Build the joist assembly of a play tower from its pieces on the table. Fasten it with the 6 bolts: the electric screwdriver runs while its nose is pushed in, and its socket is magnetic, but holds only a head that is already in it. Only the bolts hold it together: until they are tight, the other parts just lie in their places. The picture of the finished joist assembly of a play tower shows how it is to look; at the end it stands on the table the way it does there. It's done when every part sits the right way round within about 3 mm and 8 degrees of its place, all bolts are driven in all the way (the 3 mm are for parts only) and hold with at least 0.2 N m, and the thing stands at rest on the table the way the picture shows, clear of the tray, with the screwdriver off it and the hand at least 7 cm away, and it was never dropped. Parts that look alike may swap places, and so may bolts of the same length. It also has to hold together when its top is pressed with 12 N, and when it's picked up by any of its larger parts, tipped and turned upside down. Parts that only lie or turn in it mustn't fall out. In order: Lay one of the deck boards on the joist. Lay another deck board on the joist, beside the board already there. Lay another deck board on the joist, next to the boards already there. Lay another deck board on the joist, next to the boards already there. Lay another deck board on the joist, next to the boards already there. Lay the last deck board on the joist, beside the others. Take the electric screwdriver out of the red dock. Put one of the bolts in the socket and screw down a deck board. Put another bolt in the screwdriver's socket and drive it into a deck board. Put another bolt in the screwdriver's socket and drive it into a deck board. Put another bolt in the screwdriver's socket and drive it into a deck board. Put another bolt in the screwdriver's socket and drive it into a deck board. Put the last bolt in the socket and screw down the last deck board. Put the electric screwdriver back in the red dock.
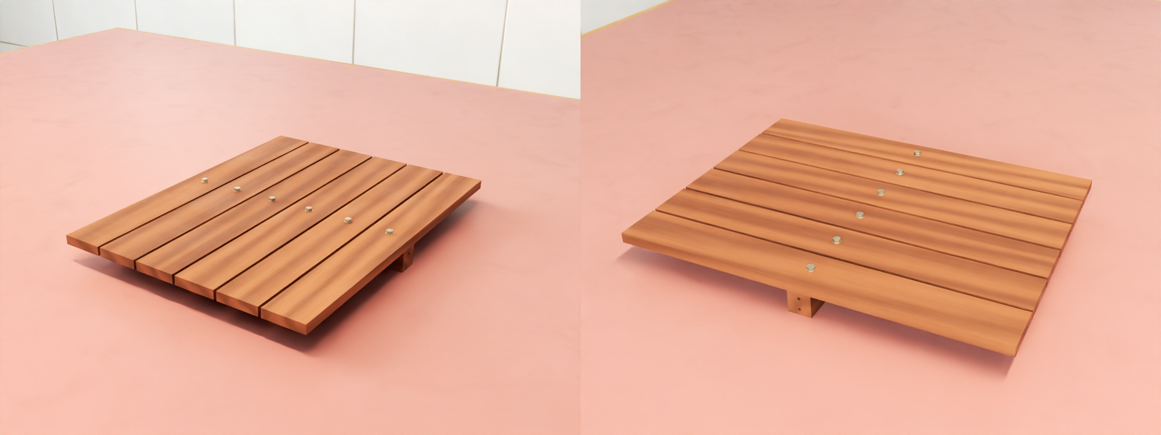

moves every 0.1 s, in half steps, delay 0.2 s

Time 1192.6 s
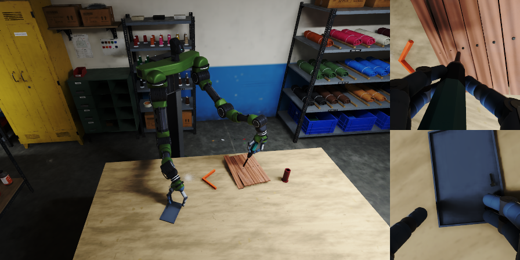C535 R469803481495590457408512537069t500456644i512543645m488543645e440768596 L601762558459591491591540485018t500517644i512482647m488482646e560722636

R500500487
R500498487
R500498487
R500498487
R499498485
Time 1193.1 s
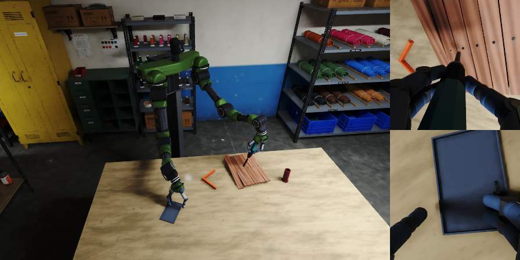C535 R470803478495590457408512537069t500456644i512543645m488543645e440767593 L601762558459591491591540485018t500517644i512482647m488482646e560722636

R500496487
R500494491
R499486498
R494476505
R485460510
